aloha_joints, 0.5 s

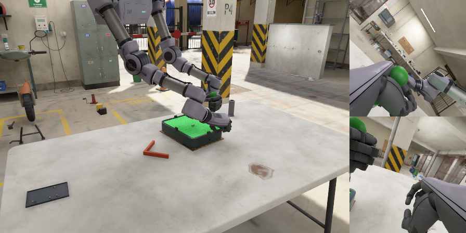R joints 24 -4 49 58 -44 -63, 576 -72 147, 12 41 -91, 79 51 33, 1, tips 15 35 109, 22 59 110, 5 44 74, -11 40 66, -27 38 60. L joints 15 -1 54 98 -69 -23, 466 -9 254, -26 -97 0, -97 26 -1, 0, tips 15 -22 123, 19 -28 115, 5 -43 76, -11 -39 75, -27 -36 73. Torso joints 694. Base. Camera 870 -1126 641, -43 83 -37, 89 46 -1
[0.266, -0.014, 0.948, 1.709, -1.209, -0.398, 0.00, 0.015, -0.022, 0.123, 0.019, -0.028, 0.115, 0.005, -0.043, 0.076, -0.011, -0.039, 0.075, -0.027, -0.036, 0.073, 0.417, -0.067, 0.862, 1.004, -0.762, -1.097, 0.01, 0.015, 0.035, 0.109, 0.022, 0.059, 0.110, 0.005, 0.044, 0.074, -0.011, 0.040, 0.066, -0.027, 0.038, 0.060, 0.694, 0.000, 0.000, 0.000]

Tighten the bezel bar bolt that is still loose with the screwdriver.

[0.265, -0.014, 0.955, 1.701, -1.206, -0.394, 0.00, 0.020, -0.040, 0.120, 0.018, -0.013, 0.101, 0.005, -0.042, 0.073, -0.011, -0.041, 0.066, -0.027, -0.037, 0.059, 0.421, -0.067, 0.857, 1.006, -0.760, -1.099, 0.01, 0.015, 0.035, 0.109, 0.022, 0.059, 0.110, 0.005, 0.044, 0.074, -0.011, 0.040, 0.067, -0.027, 0.038, 0.060, 0.694, -0.013, -0.026, 0.000]
